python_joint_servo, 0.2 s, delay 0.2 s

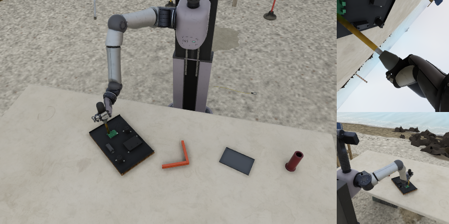R joints 114 34 3 90 -30 56 -87, 634 -355 182, 75 -63 -20, 65 76 2, 0, tips 13 34 101, 17 38 104, 4 34 101, -11 39 102. Torso joints 802. Base. Camera 1311 155 1125, -64 -15 -76, -21 98 -1
arm.servo_j([1.993, 0.592, 0.046, 1.578, -0.518, 0.982, -1.512])
arm.gripper.move(0.000)
arm.move_thumb(0.013, 0.034, 0.101)
arm.move_index(0.017, 0.038, 0.104)
arm.move_middle(0.004, 0.034, 0.101)
arm.move_ring(-0.011, 0.039, 0.102)
torso.move(0.802)
base.move(0.000, 0.000, 0.000)

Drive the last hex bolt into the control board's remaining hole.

arm.servo_j([2.027, 0.610, 0.023, 1.579, -0.547, 0.957, -1.488])
arm.move_thumb(0.016, 0.052, 0.094)
arm.move_index(0.014, 0.012, 0.086)
arm.move_middle(0.004, 0.030, 0.099)
